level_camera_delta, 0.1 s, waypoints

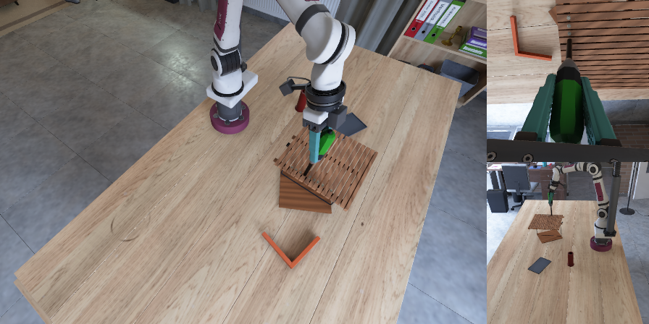R 182 427 273, 20 96 -21, 71 0 70, 31. Camera 725, 0 87 50, 100 0 0

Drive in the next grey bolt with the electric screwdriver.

R500504500501500499470
